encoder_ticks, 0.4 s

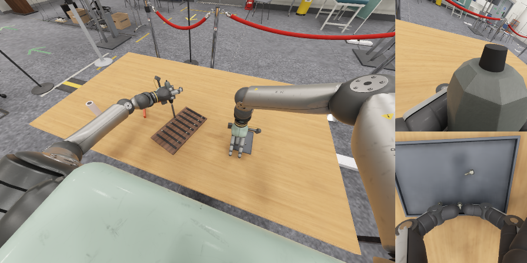R joints 97 1 -128 76 -61 13 -17, 560 -46 4, 1 -12 -99, -100 -6 0, 5, tips 0 -12 129, 23 102 129, 0 11 130, -23 102 129. L joints 10 53 -14 92 -18 9 159, 692 349 149, 87 -47 -16, -40 -86 32, 0, tips 0 4 140, 23 33 49, 0 18 74, -23 33 49. Torso joints 684. Base. Head 20 55. Camera 123 28 640, 54 20 -82, 35 -94 0
3147,2055,597,2911,1349,2191,1851,5,0,-12,129,23,102,129,0,11,130,-23,102,129,2157,2650,1885,3093,1846,2155,3860,0,0,4,140,23,33,49,0,18,74,-23,33,49,684,0,0,2048,2279,2673

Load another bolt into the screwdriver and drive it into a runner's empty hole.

3146,2055,597,2911,1349,2191,1851,6,0,-12,129,23,102,130,0,11,130,-23,102,130,2166,2650,1880,3083,1836,2163,3862,0,0,-3,137,18,-12,21,5,-11,21,-18,-14,20,685,0,0,2048,2279,2673
